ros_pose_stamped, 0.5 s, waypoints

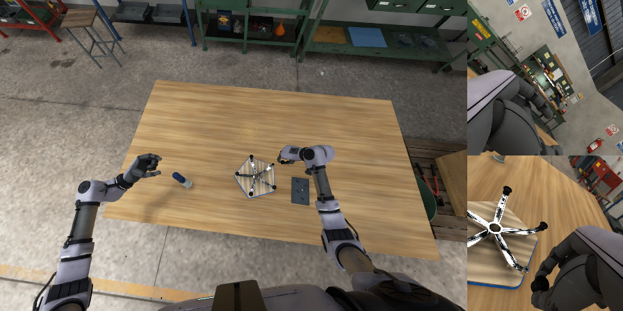R 453 -300 104, 0 0 -100, 56 83 0, 4, tips 15 33 124, 22 60 126, 5 44 65, -12 42 58, -28 39 53. L 432 261 314, -17 -98 10, -98 16 -10, 21, tips 15 -21 125, 23 -71 126, 5 -44 74, -11 -40 66, -27 -38 59. Base. Camera 216 -6 890, 36 -4 -93, -12 -99 0
right_pose: {position: {x: 0.4531, y: -0.3000, z: 0.1041}, orientation: {x: 0.291, y: 0.957, z: -0.001, w: 0.000}}
right_gripper: {position: 0.0039}
right_thumb: {thumb_x: 0.0148, thumb_y: 0.0329, thumb_z: 0.1245}
right_index: {index_x: 0.0215, index_y: 0.0595, index_z: 0.1256}
right_middle: {middle_x: 0.0050, middle_y: 0.0440, middle_z: 0.0654}
right_ring: {ring_x: -0.0116, ring_y: 0.0417, ring_z: 0.0583}
right_little: {little_x: -0.0275, little_y: 0.0394, little_z: 0.0530}
left_pose: {position: {x: 0.4324, y: 0.2611, z: 0.3145}, orientation: {x: 0.406, y: -0.535, z: 0.506, w: 0.541}}
left_gripper: {position: 0.0215}
left_thumb: {thumb_x: 0.0148, thumb_y: -0.0210, thumb_z: 0.1247}
left_index: {index_x: 0.0227, index_y: -0.0714, index_z: 0.1255}
left_middle: {middle_x: 0.0050, middle_y: -0.0436, middle_z: 0.0738}
left_ring: {ring_x: -0.0113, ring_y: -0.0398, ring_z: 0.0661}
left_little: {little_x: -0.0270, little_y: -0.0376, little_z: 0.0592}
base: {forward: 0.0000, left: 0.0000, turn_left: 0.000}

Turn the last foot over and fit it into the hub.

right_pose: {position: {x: 0.4523, y: -0.3013, z: 0.1043}, orientation: {x: 0.291, y: 0.957, z: 0.000, w: 0.000}}
right_gripper: {position: 0.0000}
right_thumb: {thumb_x: 0.0163, thumb_y: 0.0394, thumb_z: 0.1233}
right_index: {index_x: 0.0206, index_y: 0.0518, index_z: 0.1228}
right_middle: {middle_x: 0.0050, middle_y: 0.0440, middle_z: 0.0653}
right_ring: {ring_x: -0.0115, ring_y: 0.0418, ring_z: 0.0583}
right_little: {little_x: -0.0274, little_y: 0.0395, little_z: 0.0530}
left_pose: {position: {x: 0.4318, y: 0.2598, z: 0.3141}, orientation: {x: 0.406, y: -0.534, z: 0.506, w: 0.542}}
left_gripper: {position: 0.0218}
left_thumb: {thumb_x: 0.0148, thumb_y: -0.0211, thumb_z: 0.1247}
left_index: {index_x: 0.0227, index_y: -0.0718, index_z: 0.1260}
left_middle: {middle_x: 0.0050, middle_y: -0.0436, middle_z: 0.0739}
left_ring: {ring_x: -0.0115, ring_y: -0.0397, ring_z: 0.0656}
left_little: {little_x: -0.0275, little_y: -0.0381, little_z: 0.0584}
base: {forward: 0.0078, left: 0.0151, turn_left: 0.017}
